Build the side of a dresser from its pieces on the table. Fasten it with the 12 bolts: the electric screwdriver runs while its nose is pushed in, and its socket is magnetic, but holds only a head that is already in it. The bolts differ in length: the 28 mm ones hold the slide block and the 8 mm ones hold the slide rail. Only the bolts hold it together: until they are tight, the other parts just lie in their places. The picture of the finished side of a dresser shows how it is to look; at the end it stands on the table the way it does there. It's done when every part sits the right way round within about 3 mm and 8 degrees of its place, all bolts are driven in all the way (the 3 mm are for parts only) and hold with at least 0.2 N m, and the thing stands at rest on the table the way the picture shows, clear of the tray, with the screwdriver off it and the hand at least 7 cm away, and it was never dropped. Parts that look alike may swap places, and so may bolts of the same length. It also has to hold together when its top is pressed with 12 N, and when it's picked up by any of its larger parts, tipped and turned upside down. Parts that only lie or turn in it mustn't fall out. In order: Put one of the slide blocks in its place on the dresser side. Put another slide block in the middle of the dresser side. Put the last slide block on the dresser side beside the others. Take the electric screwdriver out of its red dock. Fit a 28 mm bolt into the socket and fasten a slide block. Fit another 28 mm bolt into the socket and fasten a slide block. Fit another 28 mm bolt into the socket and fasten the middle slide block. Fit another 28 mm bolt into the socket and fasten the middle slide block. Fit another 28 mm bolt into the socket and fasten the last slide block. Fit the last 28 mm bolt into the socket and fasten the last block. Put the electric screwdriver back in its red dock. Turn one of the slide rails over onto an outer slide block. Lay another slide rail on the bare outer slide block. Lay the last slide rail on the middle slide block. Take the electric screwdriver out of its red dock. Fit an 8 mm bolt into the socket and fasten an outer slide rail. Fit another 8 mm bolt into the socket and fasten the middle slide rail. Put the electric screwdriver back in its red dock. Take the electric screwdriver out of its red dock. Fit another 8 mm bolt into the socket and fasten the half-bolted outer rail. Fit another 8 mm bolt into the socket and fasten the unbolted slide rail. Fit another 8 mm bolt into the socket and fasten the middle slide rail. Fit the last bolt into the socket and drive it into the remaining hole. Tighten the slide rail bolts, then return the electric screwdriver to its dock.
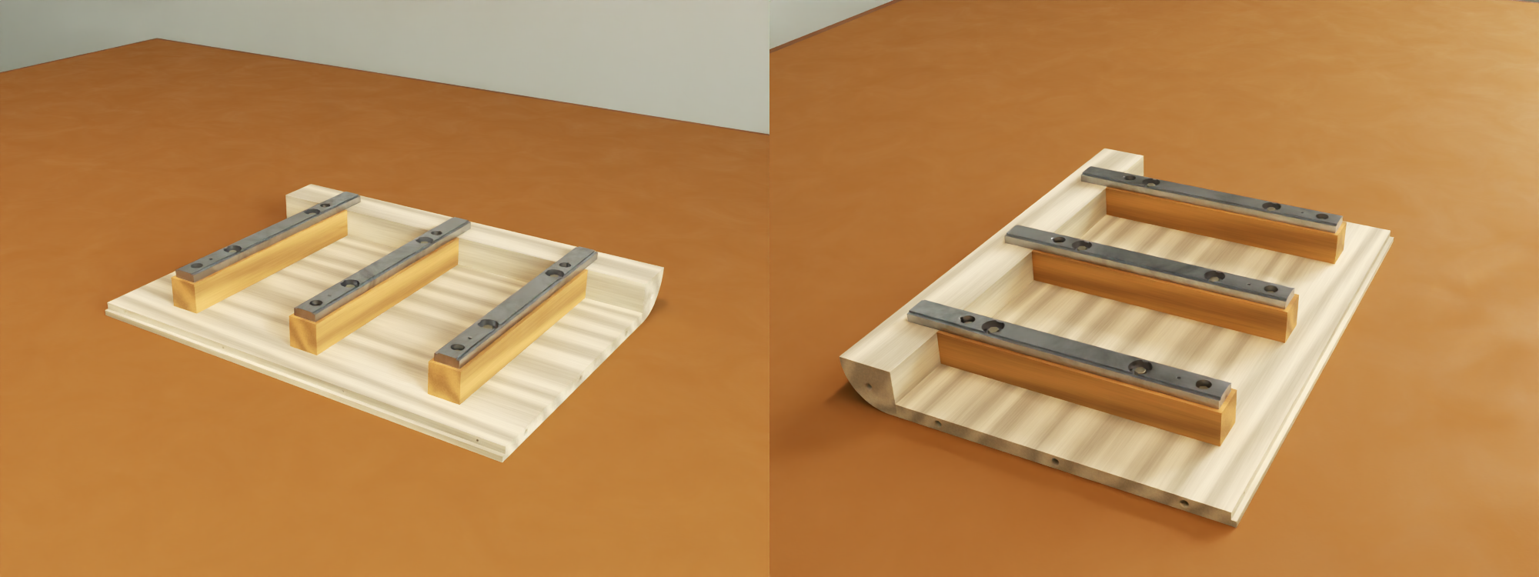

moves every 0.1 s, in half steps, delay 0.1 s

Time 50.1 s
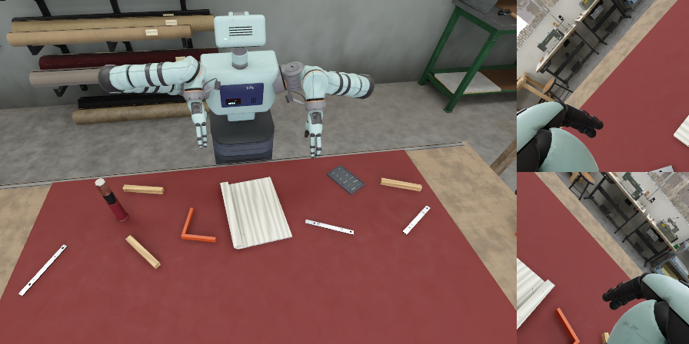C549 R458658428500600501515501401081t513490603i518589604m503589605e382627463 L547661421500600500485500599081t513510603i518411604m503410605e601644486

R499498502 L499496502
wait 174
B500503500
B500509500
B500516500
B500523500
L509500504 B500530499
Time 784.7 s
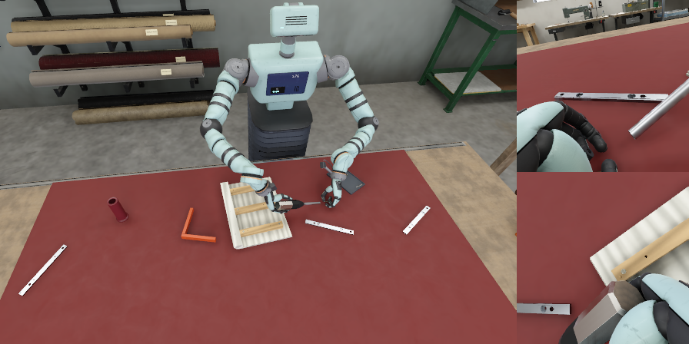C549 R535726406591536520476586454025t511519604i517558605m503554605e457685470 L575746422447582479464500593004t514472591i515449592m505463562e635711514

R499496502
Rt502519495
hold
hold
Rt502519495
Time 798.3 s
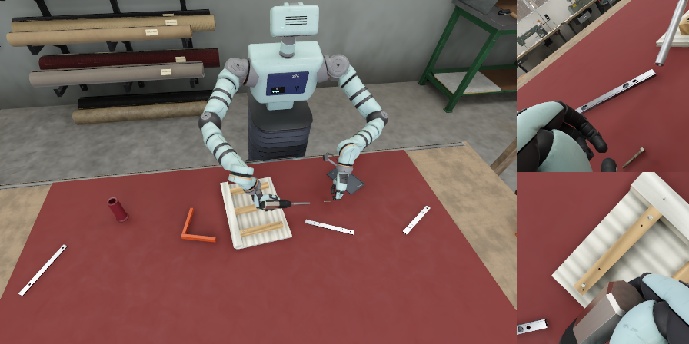C549 R521718402591540514462591485025t511519604i519558605m503554605e457676467 L583739426480598497496502600003t514472591i515450592m505463562e640700509

L477528496498498499500
L484524497498498499500
L491520500
R500496504 L497514503
L499508502
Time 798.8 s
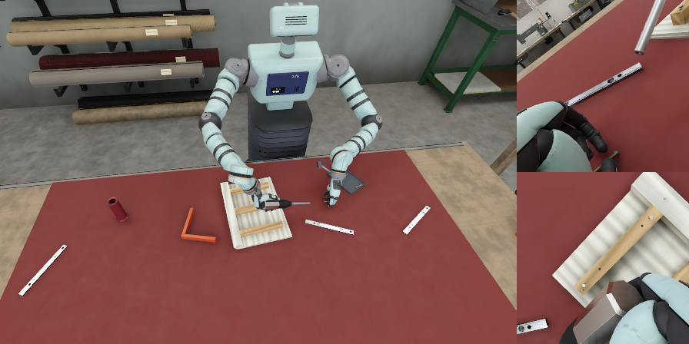C549 R521718401591539514462592485025t511519604i519558605m503554605e457676467 L578747424480598496494503600003t514472591i515450592m505463562e635704507

L499506502
hold
Lt500500501i500501500
Lt500497500i500503499
Lt501491497i501508496m500500498
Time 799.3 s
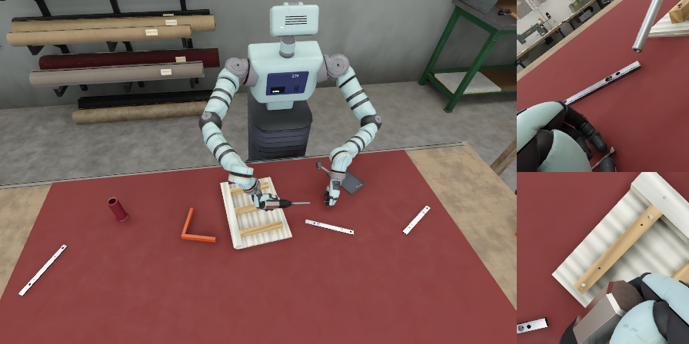C549 R522718402591539514462591485025t511519604i519558605m503554605e457676467 L578748424480598496494503600002t514471589i515450591m505463562e634705507

Lt502486494i503512493m500500497
Lt502487493i502512493
Lt501493497i501507497m500500497
hold
Lm500500497
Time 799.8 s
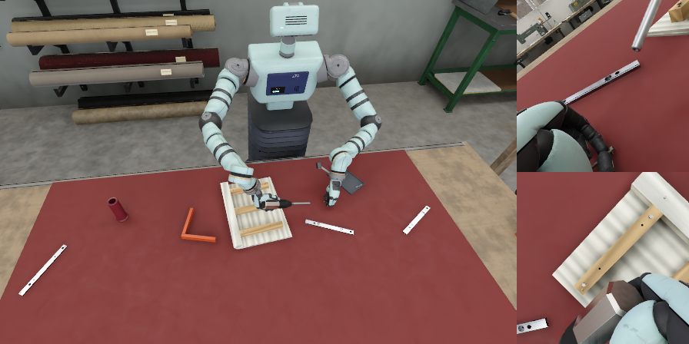C549 R522718402591540514462591485025t511519604i519558605m503554605e457676467 L578748424480598496494503600000t515466588i516455589m506463559e634705507

Lt501494497i501506497
L500500504t501497499i501503499m500500498
Lt500500501i500501500
Li500500501m500500501
Lm500500502
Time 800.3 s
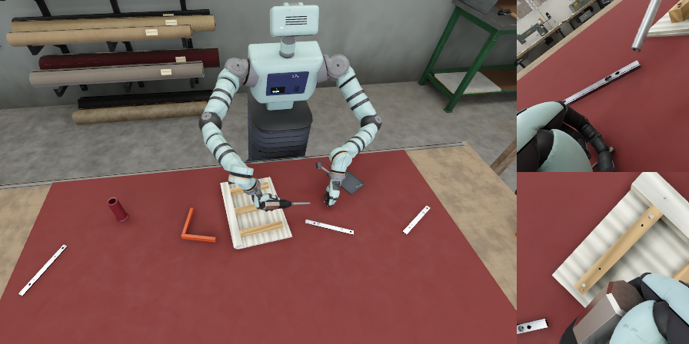C549 R522718402591540514462591485025t511519604i519558605m503554605e457676467 L578748424480598496494503600000t515466588i516455590m506463556e634705508

L501498503
L501498503t500499501i500502500m500500502
Lt500499500
L501498503i500502499
Lt500498500
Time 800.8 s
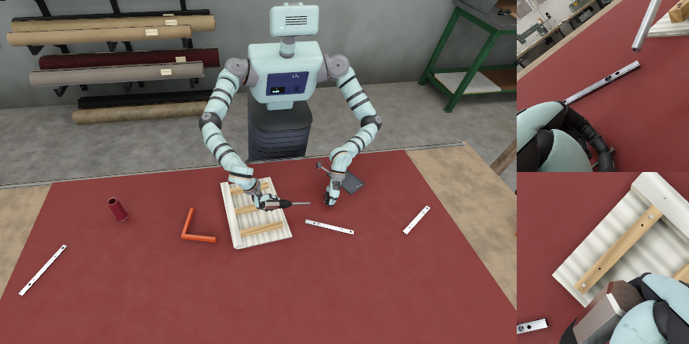C549 R522718402591539514462591485025t511519604i519558605m503554605e457676467 L578748425480598496494503600000t515466589i516455591m506463559e635705508

hold
L501496503
hold
hold
L501496503
L500494500
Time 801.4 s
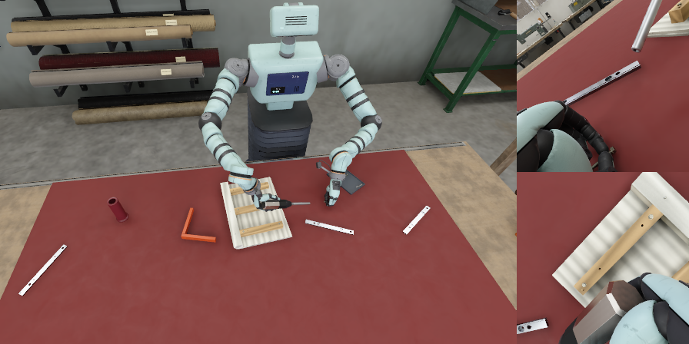C549 R522718402591539514462591485025t511519604i519558605m503554605e457676467 L578748425480598496494503600000t515466589i516455590m506463559e635705508

Li500503499
hold
L500494504t500497499i501503499
L502490505t500496498i501504498
L503488503i501505498
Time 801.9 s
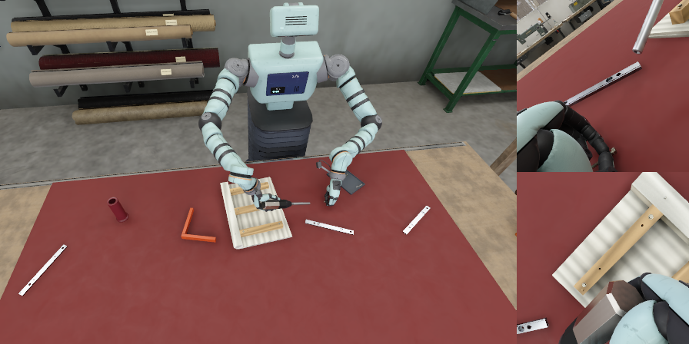C549 R522718402591539514462591485025t511519604i519558605m503554605e457676467 L578747424480598496494503600000t515466590i516455591m506463559e635704507

L501486503t501495498i501505497m500500499
L499486502t501494497i501506496
L499486502t501493497i501507496
L501488503t501493496
Lt501492496i501508495m500500499
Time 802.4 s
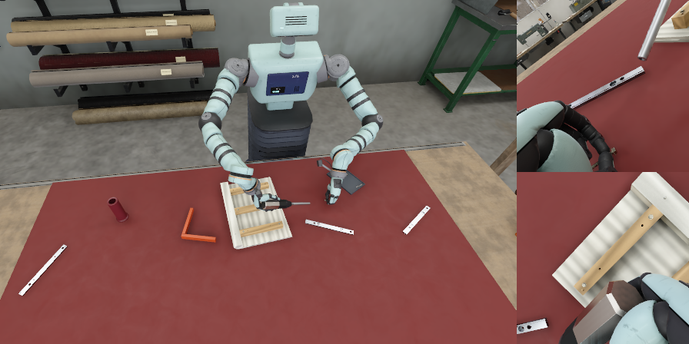C549 R522718402591539514462591485025t511519604i519558605m503554605e457676467 L578745424480598496494503600000t515466590i516455591m506463558e635703507

Lt501492495
Lt501491495i501509494
Lm500500499
Lt502490494i499509494
L498496504i501510493
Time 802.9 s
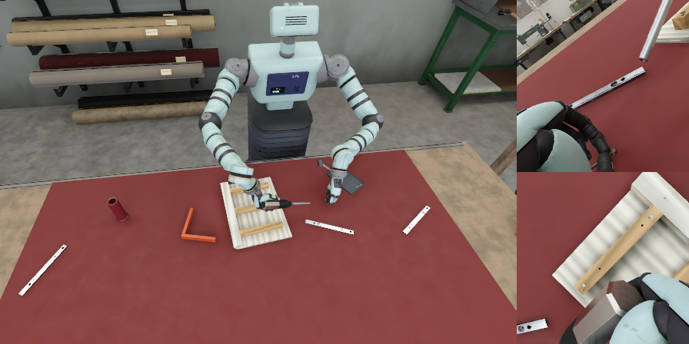C549 R522718402591540514462591485025t511519604i519558605m503554605e457676467 L579744424480598496494503600000t513465590i516455591m506463557e636703507

hold
Lt503490494m500500499
Lt503493496i501507496
Lt502496497i500504497m500500501
Lt502496498
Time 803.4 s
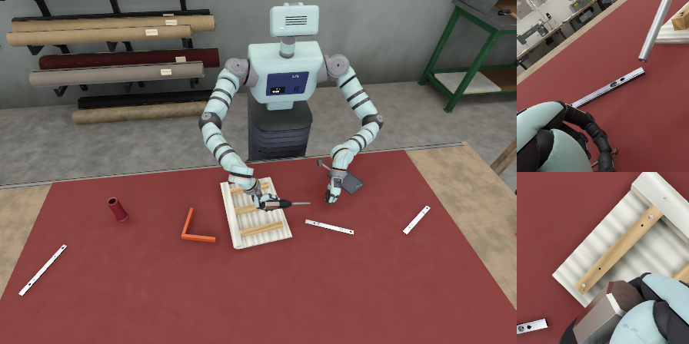C549 R522718402591540514462591485025t511519604i519558605m503554605e457676467 L578744425480598496494503600000t515465590i519456591m506463556e636703507

hold
Lt502495497i500505497
Lt501494497i500506497
Lt501493496
Lt501492496i501507496
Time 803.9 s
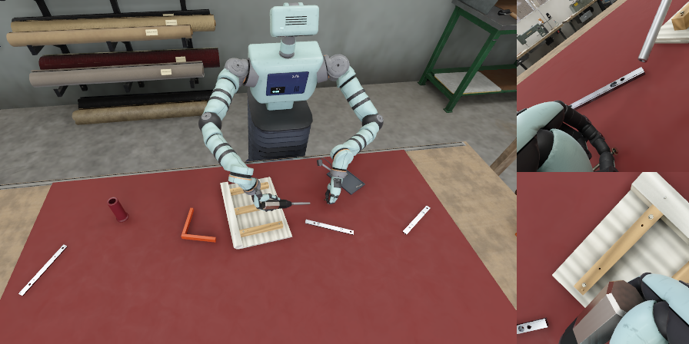C549 R522718402591540514462591485025t511519604i519558605m503554605e457676467 L578744425480598496494503600000t516465590i516456591m506463557e636703507

L499498502500496500500
L498498499500492500500t500492495i501507496
L501496503500502500500t500491495
Lt501491495i500508496m500500499
L500494504t501491495i498507496
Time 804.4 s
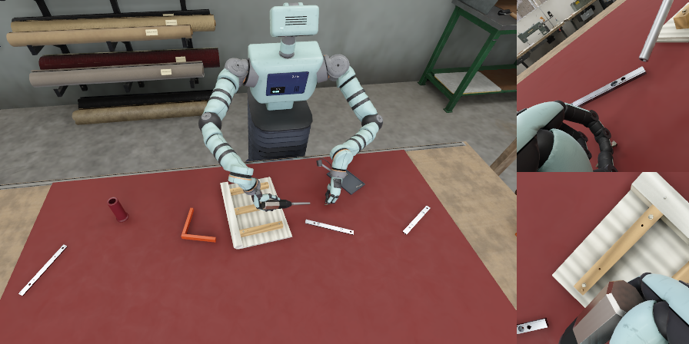C549 R522718402591539514462592485025t511519604i519558605m503554605e457676467 L578744424480598496493503600000t515464590i520458590m506463557e635703507

Lt502490494i499508495
Lt503489493i501510493
Lt503488493i501511493
Lm500500499
Lt504487492i503512492
Lt503486491i502513491
Lt504486491
Lt504485490i503514490m500499499
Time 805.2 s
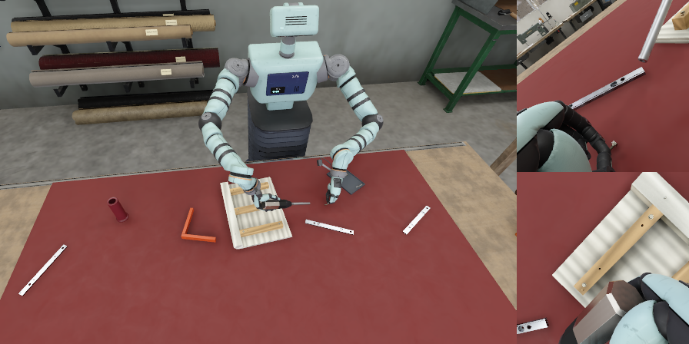C549 R522718402591540514462591485025t511519604i519558605m503554605e457676467 L578744425480598496494503600000t513464590i516457591m506463555e636703507

Li503514489
Lt504484489i503515489
Lt504483488i503515488m500500499
Li504516488
hold
Lt505482487i504516487
Lt504485489i503514489
Lt503494495i502505495m500501504
Lt502505499i500495499
Lt501508500i498492500m499501507
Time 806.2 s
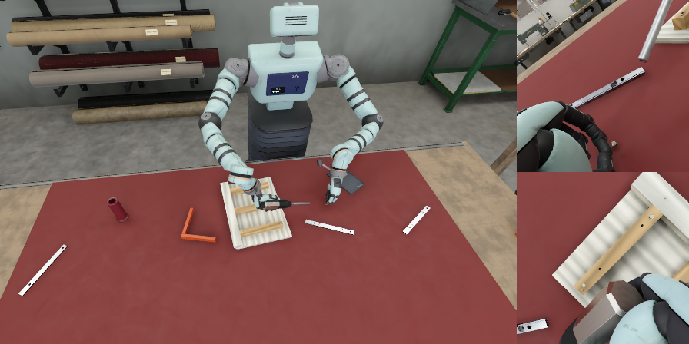C549 R522718402591540514462591485025t511519604i519558605m503554605e457676467 L578744425480598496494503600000t515464590i519458591m506463556e636703507

Lt500507501m499500505
Li498496501m500500504
Li499499501
Lm500500501
hold
L499496502
L501488503
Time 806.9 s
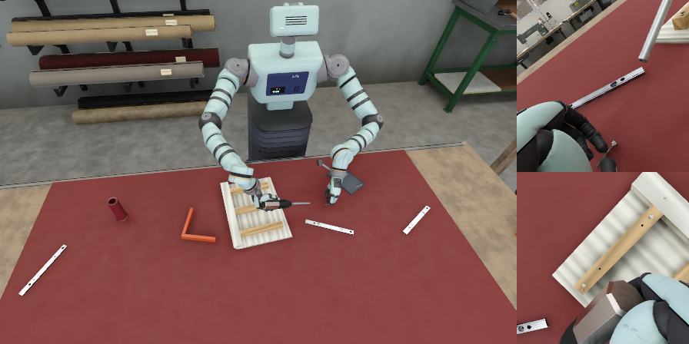C549 R522718402591540514462591485025t511519604i519558605m503554605e457676467 L578744425480598496494503600002t515471590i515450592m505464562e636703507

L505480504
L516470507
L531460514503500499500
L535462516504500500500
L528470515
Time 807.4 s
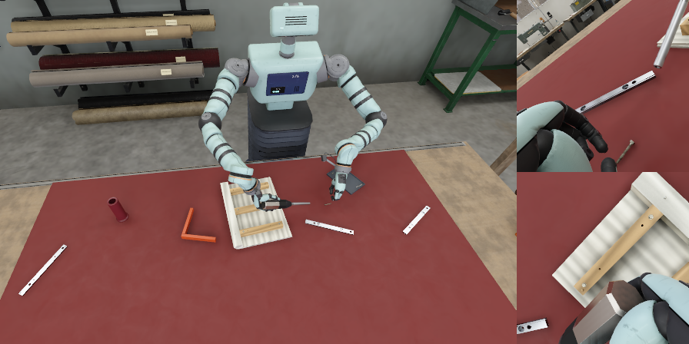C549 R522718402591539514462592485025t511519604i519558605m503554605e457676467 L583738426480598497494502600002t515471590i515450592m505464562e639700508

L517480510502500501500
L506490505
hold
hold
hold
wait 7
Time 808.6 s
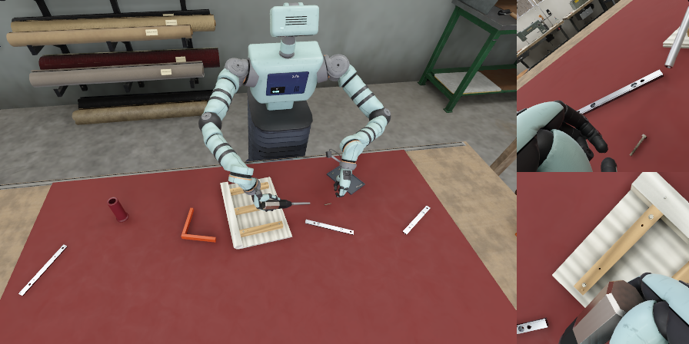C549 R522718402591540514462591485025t511519604i519558605m503554605e457676467 L586735428480598498494500600002t515471590i515450592m505464562e643697509

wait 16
Rm501494497
hold
hold
Rm500494498
hold
hold
hold
hold
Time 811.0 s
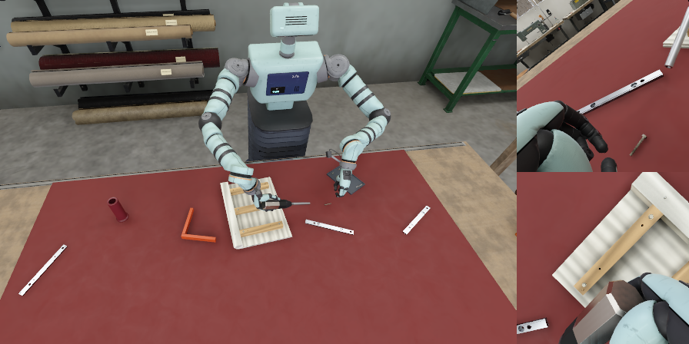C549 R522718402591540514462591485025t511519604i519558605m503554605e457676467 L586735428480598498494500600002t515471590i515450592m505464562e643697509

hold
hold
hold
Ri498483494
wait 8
Rt502519495
hold
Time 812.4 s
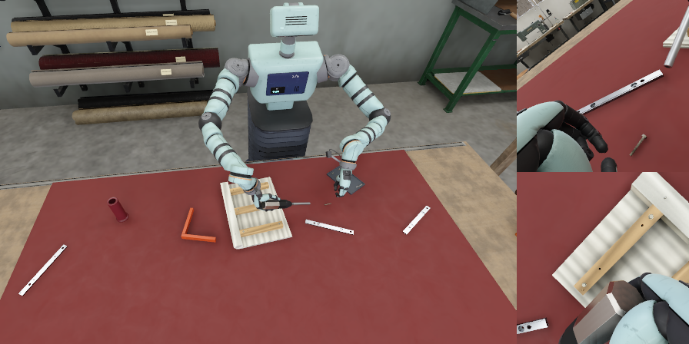C549 R522718402591540514462591485025t511519604i518558605m503554605e457676467 L586735428480598498494500600002t515471590i515450592m505464562e643697509

L499496502500498500500
L497496501500492500500
L498496499498484499500
L499494497498480499500
L497494497498478499500
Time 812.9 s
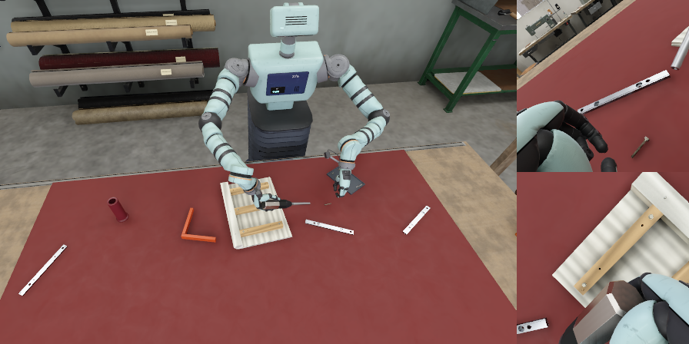C549 R522718402591540514462591485025t511519604i518558605m503554605e457676467 L586735427480598496485501599002t515471590i515450592m505464562e642698509

L496492498496476498500
L498494499496482498500
L498494499498490499500
hold
L499496502500498500500
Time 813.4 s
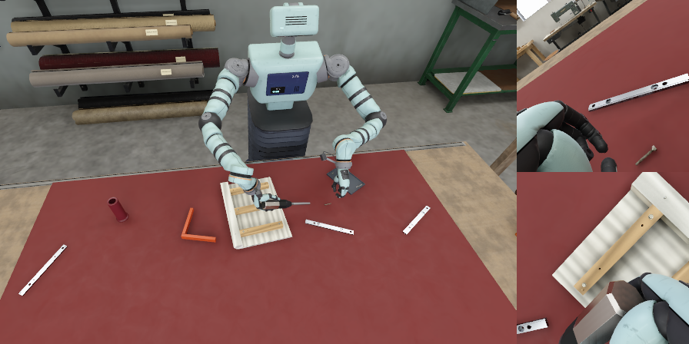C549 R522718402591540514462591485025t511519604i518558605m503554605e457676467 L585734426482598491470503595002t515471590i515450592m505464562e638700507

hold
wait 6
Rt502519495
hold
hold
hold
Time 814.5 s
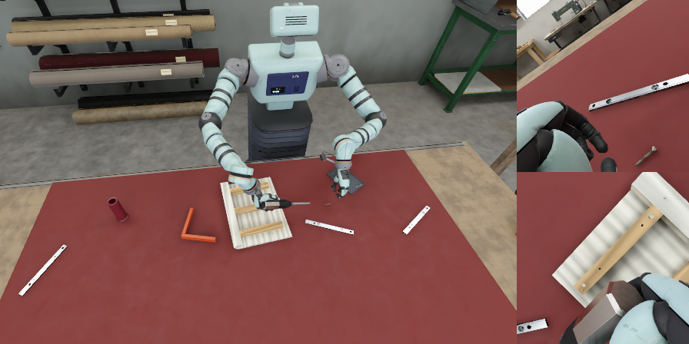C549 R522718402591540514462591485025t511519604i518558605m503554605e457676467 L585734426482598491470503595002t515471590i515450592m505464562e638700507

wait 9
L499498502
L498504499
L495512498
L487522494
L480530491
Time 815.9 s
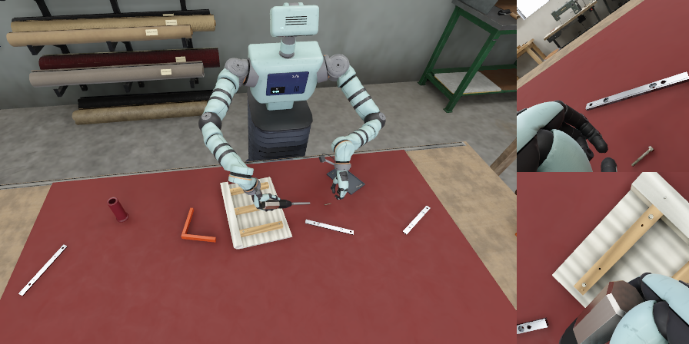C549 R522718402591540514462591485025t511519604i518558605m503554605e457676467 L584736425482598492470503595002t515471590i515450592m505464562e637701507

L476532489
L478532490
L484528491
L490522493
L494516499
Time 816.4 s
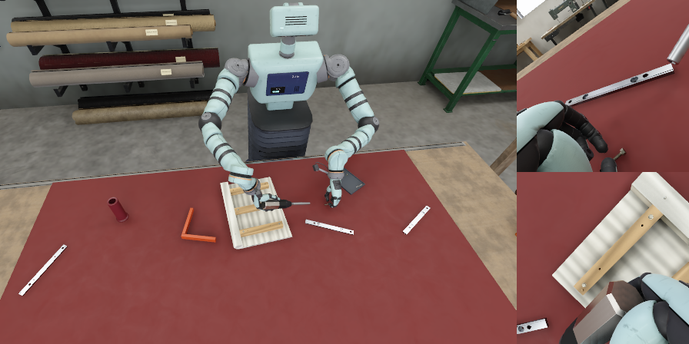C549 R522718402591540514462591485025t511519604i518558605m503554605e457676467 L579746421482598492470502595002t515471590i515450592m505464562e631705505

L497512503
L498508504
hold
L501506503
hold
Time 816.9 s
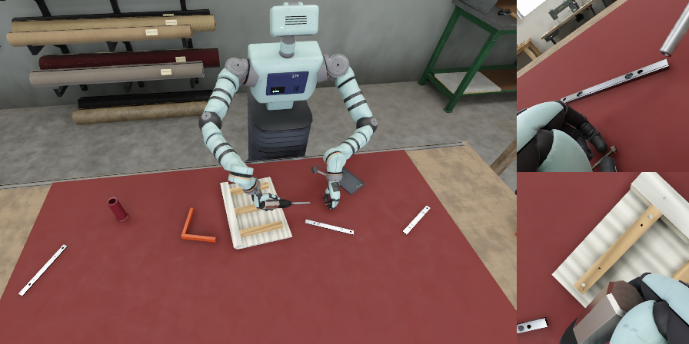C549 R521718402591539514462592485025t510519604i518558605m503554605e457676467 L578748421482598491470503595001t515471590i515450591m505464562e629706505

Lt500498500i500503499
Lt501492497i501508496m500500498
Lt502487494i503513493m500500497
Lt502487494i503512493
Lt500492497i501507497m500500497
Lt501490496i502509496
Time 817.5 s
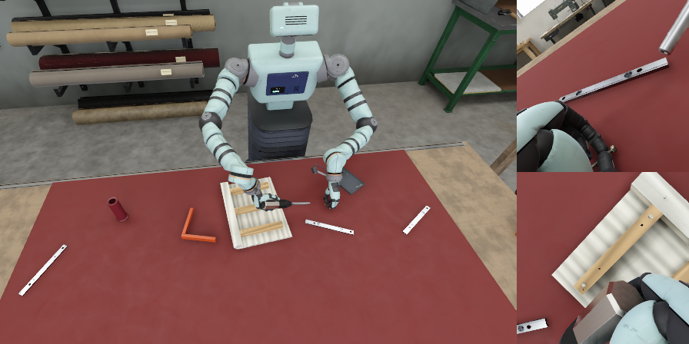C549 R522718402591539514462592485025t510519604i518558605m503554605e457676467 L578748421482598491470503595000t515467588i516455589m505464560e629706505

Li502509495m500500497
L501500503t501491496i502508496
Lt501493497i501505497m500500498
L499500502t500497499i500503499m500499499
Li500502499m500499500
Lt500499500i500501500m500500502
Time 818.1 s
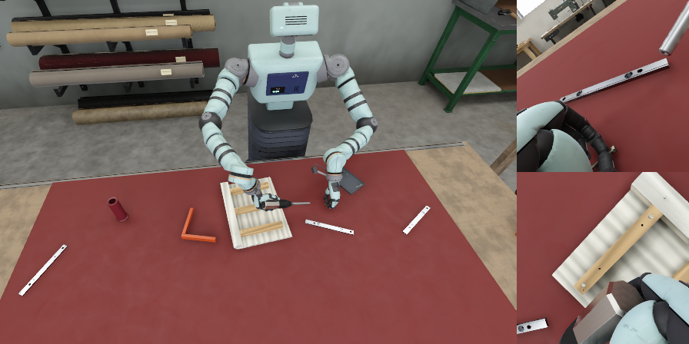C549 R522718402591539514462592485025t510519604i518558605m503554605e457676467 L578748421482598491470503595000t515466588i516455590m505463556e629706505

hold
L501498503m500500502
Lm500500502
L499498502t500498500
L499496502
